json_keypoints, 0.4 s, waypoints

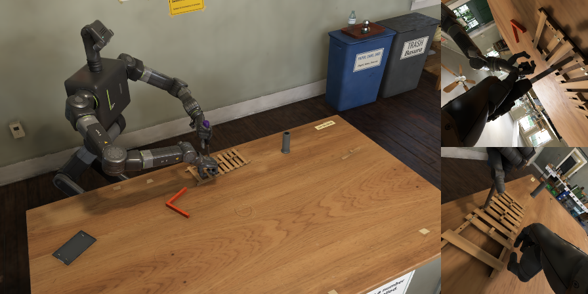R 569 -137 801, -1 0 -100, 67 75 0, 4, tips 17 33 106, 18 60 108, 6 43 74, -10 40 66, -22 39 59. L 578 -2 929, 95 -16 -26, 19 98 7, 0, tips 64 -97 79, 21 -29 72, 5 -27 62, -11 -25 57, -29 -45 74. Base. Camera 1045 -1456 2001, -24 77 -59, 96 26 -5
{"right": {"points": [570.2, -137.2, 921.3, 561.6, -146.0, 801.3, 577.3, -128.5, 801.2], "thumb": [17.4, 33.3, 106.4], "index": [18.4, 60.5, 107.5], "middle": [6.1, 43.3, 74.2], "ring": [-9.9, 40.1, 65.6], "little": [-21.6, 39.5, 59.3]}, "left": {"points": [463.4, 17.9, 960.2, 579.5, 8.2, 930.1, 575.8, -11.4, 928.7], "thumb": [64.2, -96.5, 78.8], "index": [20.9, -29.1, 72.4], "middle": [5.2, -26.8, 62.3], "ring": [-11.3, -25.2, 57.2], "little": [-28.9, -45.2, 74.2]}, "base": [0.0, 0.0, 0.000]}

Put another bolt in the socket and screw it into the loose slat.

{"right": {"points": [570.4, -137.1, 921.2, 561.8, -146.0, 801.2, 577.6, -128.2, 801.1], "thumb": [17.3, 33.4, 106.4], "index": [18.4, 60.7, 108.4], "middle": [6.2, 43.3, 73.7], "ring": [-10.0, 40.2, 64.8], "little": [-21.4, 39.5, 59.3]}, "left": {"points": [464.8, 15.5, 959.5, 581.0, 5.8, 929.4, 577.2, -13.8, 927.9], "thumb": [64.2, -96.0, 79.8], "index": [21.6, -28.9, 68.5], "middle": [5.1, -28.5, 62.0], "ring": [-11.4, -26.1, 54.5], "little": [-28.9, -45.1, 74.0]}, "base": [0.0, 0.5, 0.000]}
